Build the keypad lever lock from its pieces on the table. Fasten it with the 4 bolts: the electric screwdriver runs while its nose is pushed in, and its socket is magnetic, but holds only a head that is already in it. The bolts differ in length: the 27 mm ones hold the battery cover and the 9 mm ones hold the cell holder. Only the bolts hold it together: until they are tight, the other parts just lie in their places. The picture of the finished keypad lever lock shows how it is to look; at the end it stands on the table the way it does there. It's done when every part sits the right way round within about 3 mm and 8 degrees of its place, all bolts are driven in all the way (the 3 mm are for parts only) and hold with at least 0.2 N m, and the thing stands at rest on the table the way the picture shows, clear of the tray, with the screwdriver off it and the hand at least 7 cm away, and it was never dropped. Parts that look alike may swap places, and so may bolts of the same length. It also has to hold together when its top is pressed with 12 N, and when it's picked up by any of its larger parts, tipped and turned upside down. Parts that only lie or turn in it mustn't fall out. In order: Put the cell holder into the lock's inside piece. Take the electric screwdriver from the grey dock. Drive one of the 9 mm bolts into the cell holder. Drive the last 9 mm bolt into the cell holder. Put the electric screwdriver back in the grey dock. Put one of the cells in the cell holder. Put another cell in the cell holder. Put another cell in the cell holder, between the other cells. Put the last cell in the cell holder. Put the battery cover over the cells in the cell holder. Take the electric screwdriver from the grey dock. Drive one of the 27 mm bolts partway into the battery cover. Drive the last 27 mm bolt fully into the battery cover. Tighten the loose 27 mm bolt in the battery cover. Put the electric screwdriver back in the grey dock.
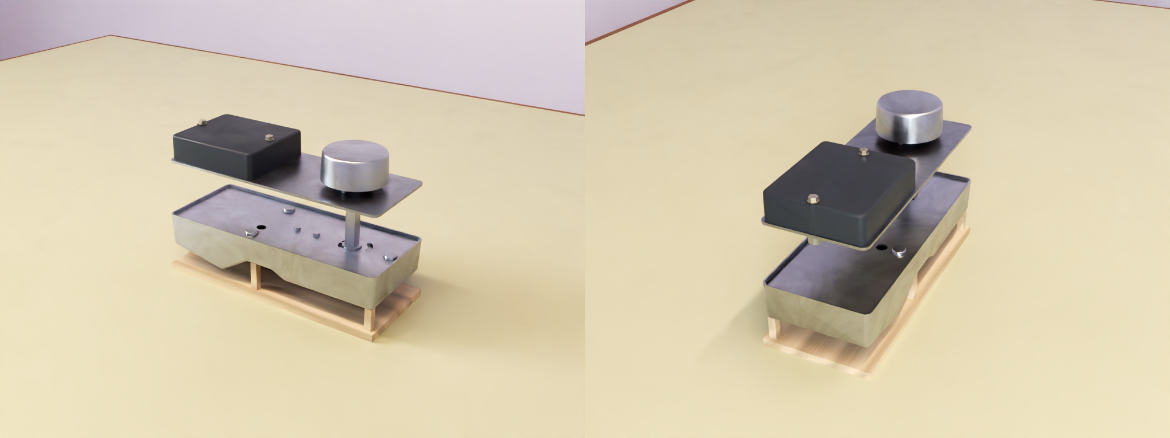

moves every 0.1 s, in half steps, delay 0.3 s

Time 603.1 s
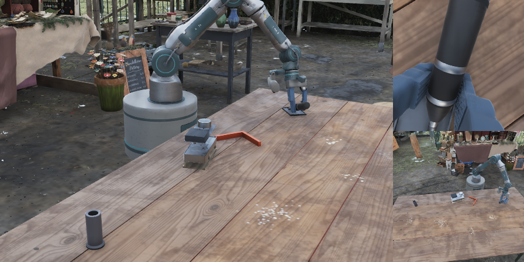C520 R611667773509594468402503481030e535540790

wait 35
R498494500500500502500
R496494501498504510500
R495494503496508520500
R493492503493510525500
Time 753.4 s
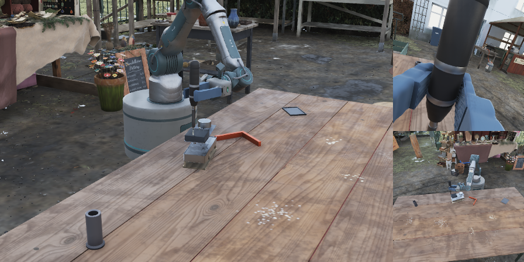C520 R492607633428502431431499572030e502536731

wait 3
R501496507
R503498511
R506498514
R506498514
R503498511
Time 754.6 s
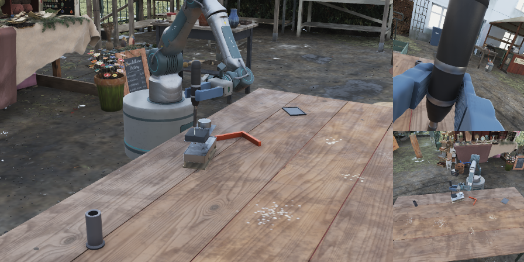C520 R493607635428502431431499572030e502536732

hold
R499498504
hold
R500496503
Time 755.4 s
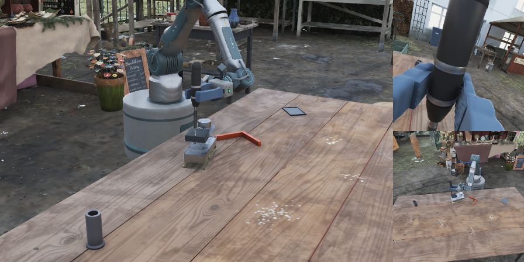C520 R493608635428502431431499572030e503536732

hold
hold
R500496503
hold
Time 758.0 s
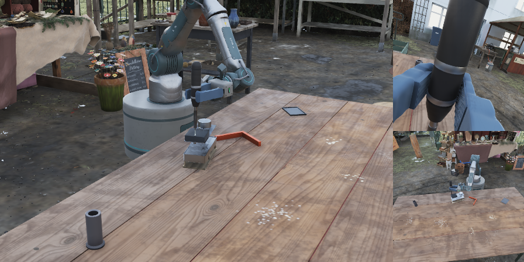C520 R493608635428502431431499572030e503536732

R494492497
hold
hold
hold
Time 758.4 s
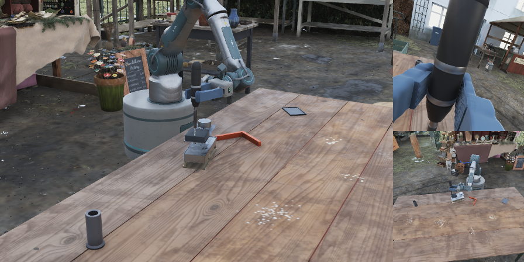C520 R493608634428502431431499572030e502536731

R500496503
hold
hold
hold
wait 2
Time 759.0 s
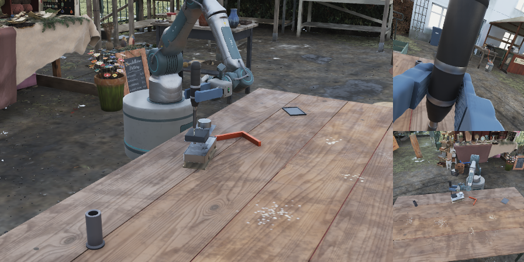C520 R493608634428502431431499572030e502536731

hold
hold
hold
hold
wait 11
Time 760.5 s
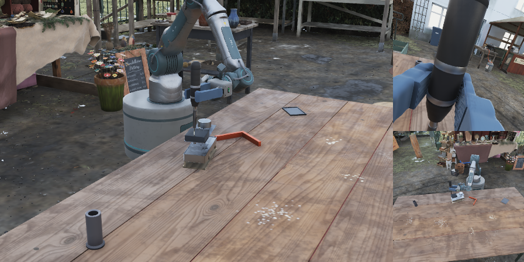C520 R493608634428502431431499572030e502536731

hold
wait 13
R501496504
hold
hold
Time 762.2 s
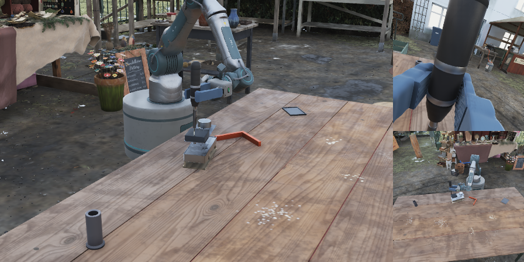C520 R493608634428502431431499572030e502536731

hold
R500496503
R500498503
hold
R499498504
R499498504
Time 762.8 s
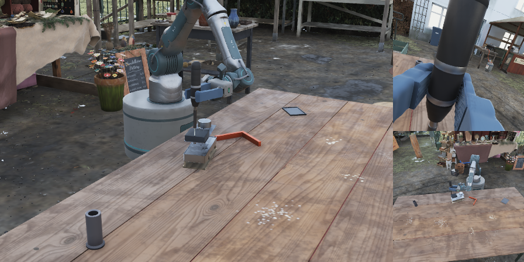C520 R493608634428502431431499572030e503536731

R500500503
R500500503
R500500503
R499502504
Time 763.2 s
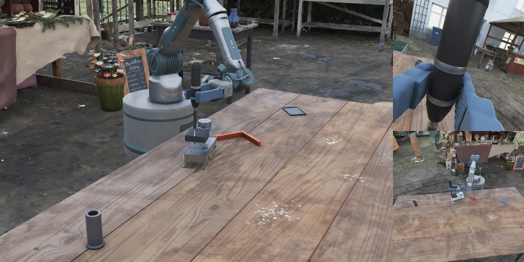C520 R493608634428502431431499572030e503536731

R500504503
R500504503
R501504501
R500504503
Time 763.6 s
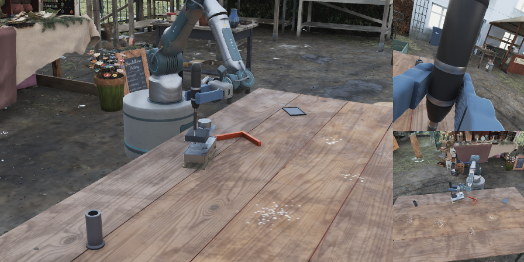C520 R493610634428502431431499572030e503537731

R500504503
R500502503
R500502503
R499500501
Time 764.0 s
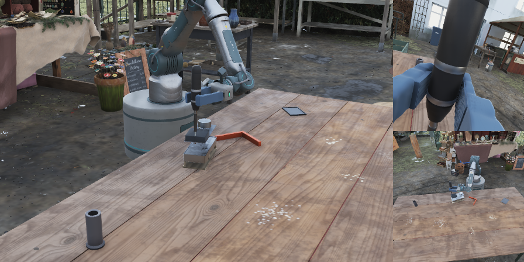C520 R493611634428502431431499572030e504538730

R497500503
R497500503
hold
R500498503
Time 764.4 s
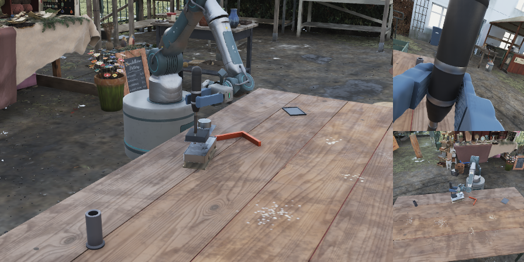C520 R493613634428502431431499572030e504539729

hold
R499498504
hold
R500496503
R500496503
hold
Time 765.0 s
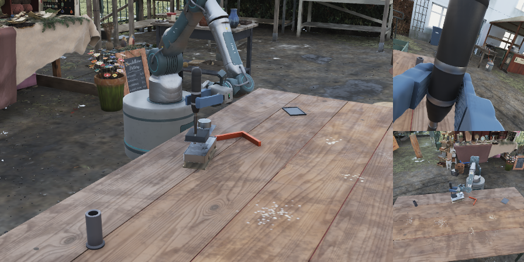C520 R493613634428502431431500572030e504539729

hold
hold
hold
hold
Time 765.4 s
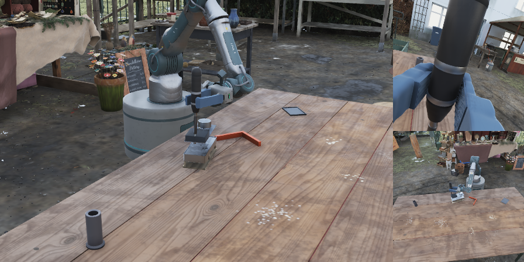C520 R493613634428502431431499572030e504539729

hold
hold
hold
hold
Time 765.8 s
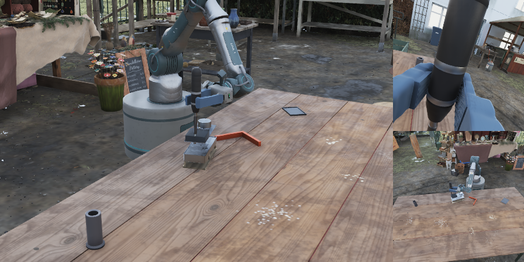C520 R493613634428502431431499572030e504539729

hold
hold
hold
R500498503
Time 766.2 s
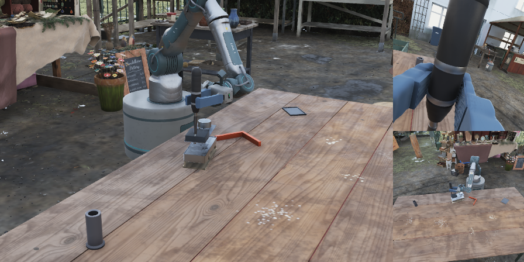C520 R493613634428502431431499572030e504539729

hold
hold
hold
hold
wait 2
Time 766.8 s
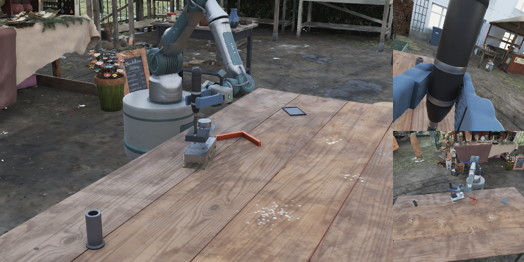C520 R493613634428502431431499572030e505539729

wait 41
R499496504
R499494504
hold
R497494503
hold
hold
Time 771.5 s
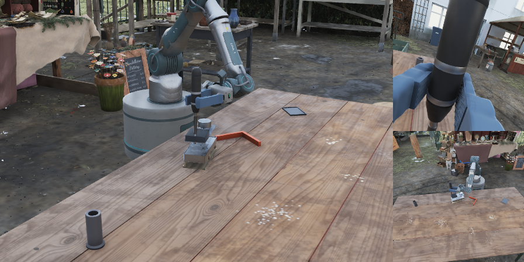C520 R493613634428502431431499572030e504539729

R500496503
hold
hold
hold
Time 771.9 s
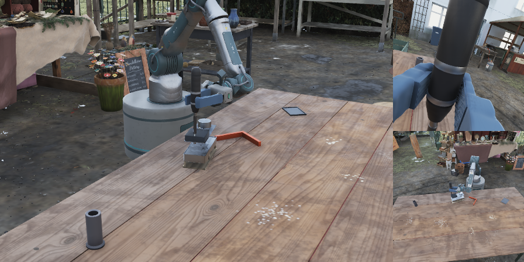C520 R493613634428502431431499572030e504539729

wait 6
R500498503
hold
R499498504
R499498504
hold
hold
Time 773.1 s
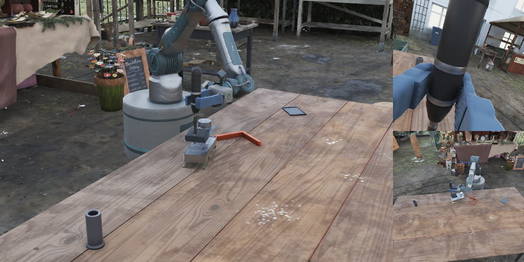C520 R493613634428502431431499572030e504539729

hold
hold
hold
hold
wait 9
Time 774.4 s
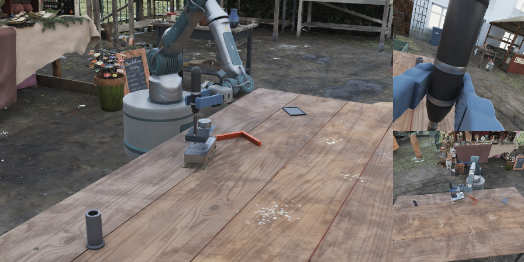C520 R493613634428502431431500572030e504539729

hold
hold
hold
hold
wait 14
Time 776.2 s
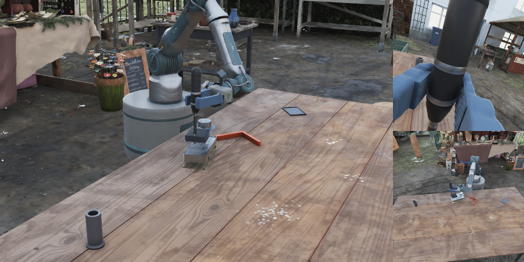C520 R493613634428502431431500572030e505539729

hold
hold
hold
hold
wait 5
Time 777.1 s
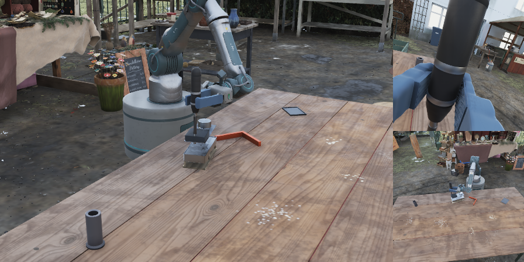C520 R493613634428502431431500572030e505539729

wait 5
R500500503
R500502503
hold
hold
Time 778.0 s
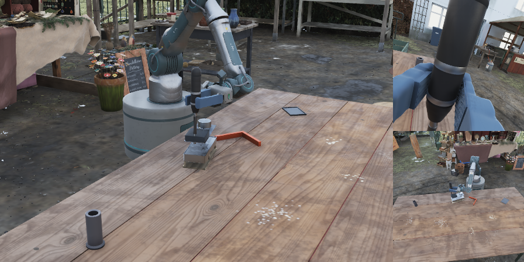C520 R493613634428502431431500572030e505539729

R500502503
hold
hold
hold
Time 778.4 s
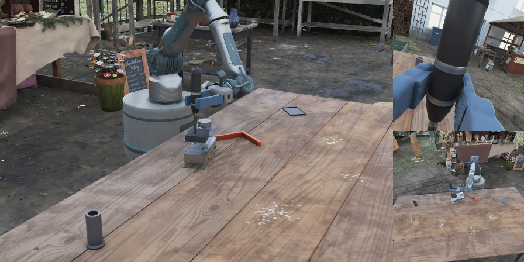C520 R493614634428502431431500572030e505539729

R500502503
hold
hold
R500502503
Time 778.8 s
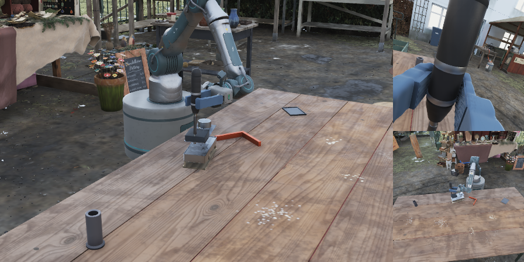C520 R493614634428502431431500572030e505539728

hold
hold
R500502503
hold
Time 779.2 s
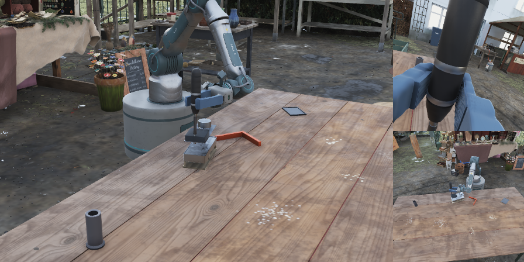C520 R493614634428502431431499572030e505540728

R500504503
hold
R500502503
hold
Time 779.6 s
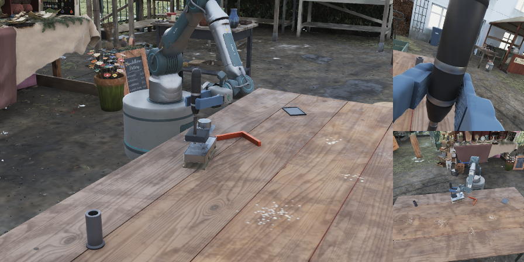C520 R493614634428502431431499572030e505540728

hold
R500502503
hold
R500504503
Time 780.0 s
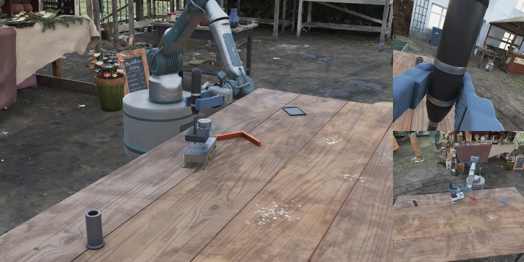C520 R493614634428502431431499572030e505540728

hold
R500502503
hold
R500502503
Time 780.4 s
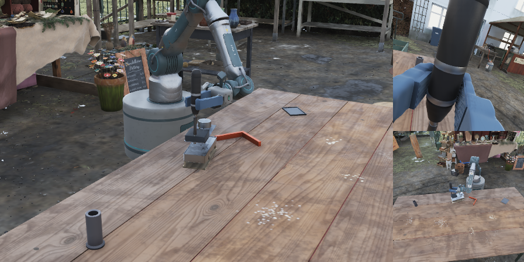C520 R493614634428502431431499572030e505540728

hold
hold
R500502503
R500504503
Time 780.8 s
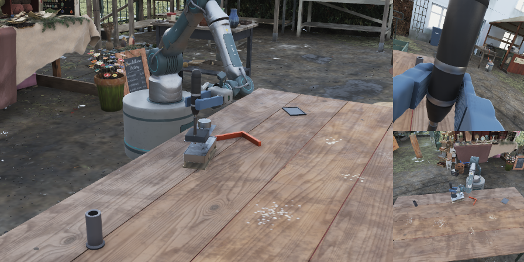C520 R493614634428502431431499572030e505540728

hold
R500502503
hold
R500502503
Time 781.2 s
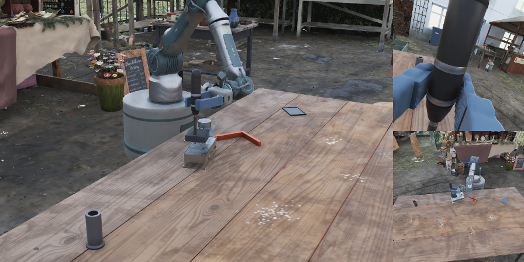C520 R493615634428502431431500572030e505540728

hold
hold
R500502503
hold
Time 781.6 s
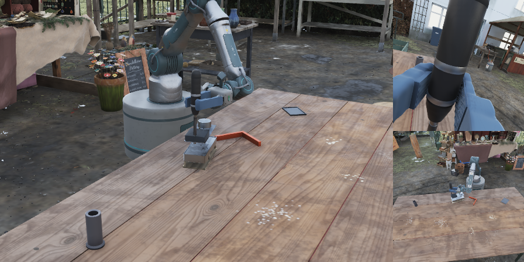C520 R493615634428502431431500572030e505540728

R500504503
hold
R500502503
hold
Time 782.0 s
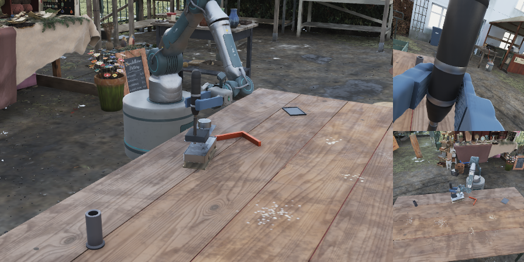C520 R493615634428502431431500572030e505540728

R500502503
hold
hold
hold
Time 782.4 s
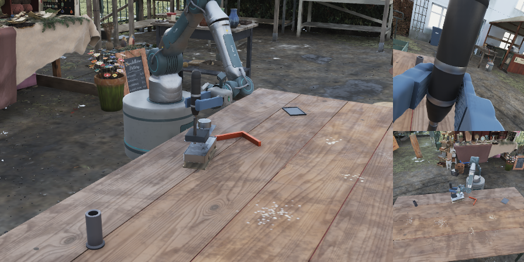C520 R493615634428502431431500572030e505540728

R500502503
hold
hold
R500504503
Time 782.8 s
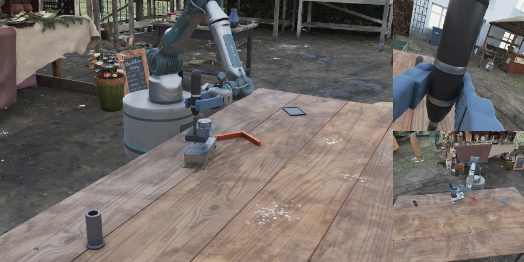C520 R493615634428502431431500572030e505540728

hold
R500502503
hold
hold
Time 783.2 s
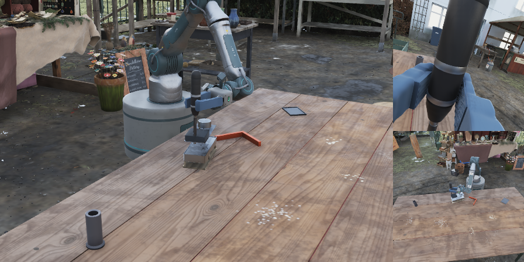C520 R493615634428502431431500572030e505540728

R500502503
hold
hold
hold
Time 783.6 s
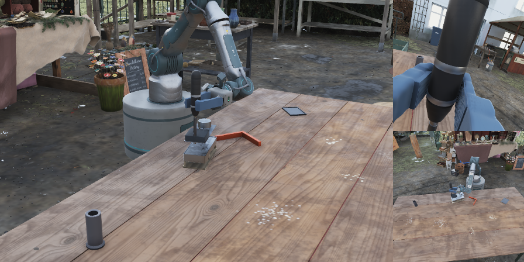C520 R493615634428502431431500572030e505540728

hold
R500504503
hold
R500502503
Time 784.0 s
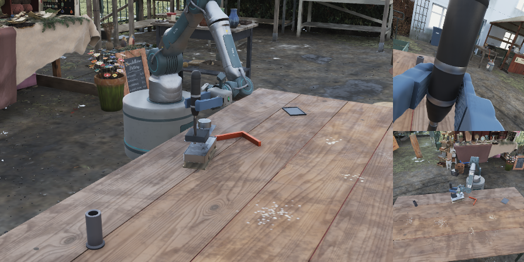C520 R493616634428502431431499572030e505540728

hold
hold
hold
hold
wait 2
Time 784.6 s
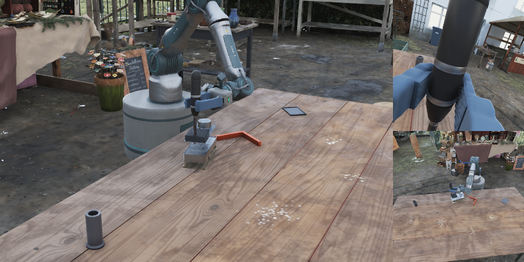C520 R493616634428502431431500572030e505541728

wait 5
R501500504
R501494504
R501490504
R500484503
R500478503
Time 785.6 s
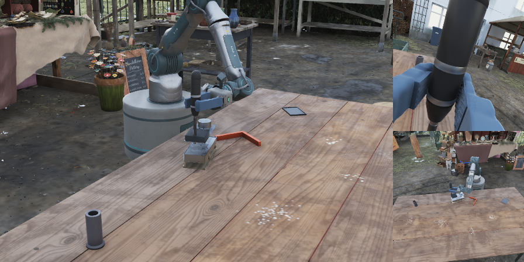C520 R493615634428502431431499572030e505540728

R500464503
R499464504
hold
hold
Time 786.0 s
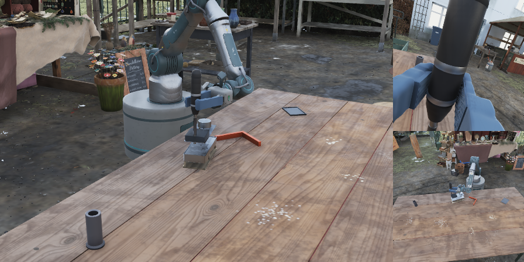C520 R493613634428502431431499572030e504538730

hold
hold
hold
hold
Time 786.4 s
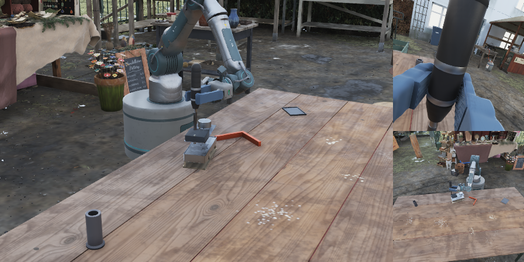C520 R493610634428502431431499572030e503537731

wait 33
R500496511
R506496531
R512498551
R514498562
R513500561
R510498552500502497500
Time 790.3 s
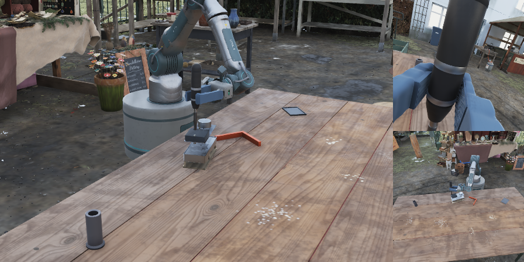C520 R494610638428502431431499572030e504536733

R507498541
R503498523
hold
hold
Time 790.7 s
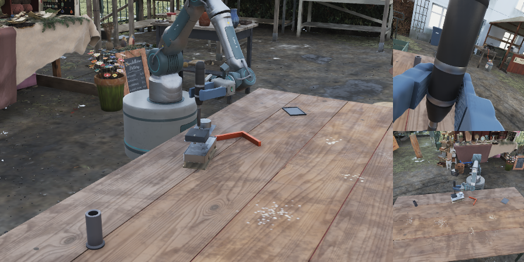C520 R497610649428503431431500572030e505533738

hold
hold
hold
hold
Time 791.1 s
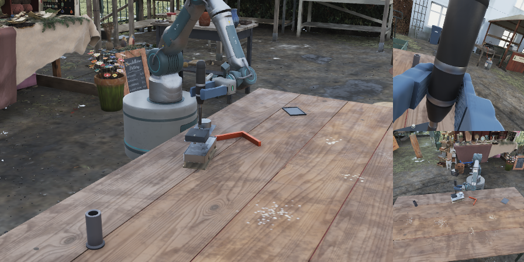C520 R497610650427503431431500573030e506533738

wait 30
R497498503
R496500504
R496504504
R499504504
R500504503
R500502503
R500502503
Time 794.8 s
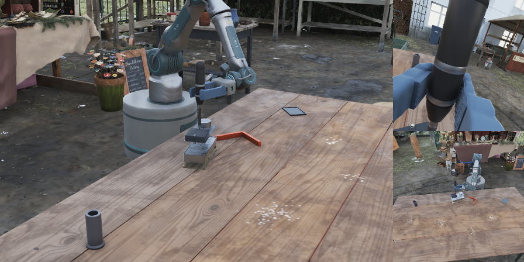C520 R496611651428503431431500573030e506534738

hold
R500500503
hold
R497498503
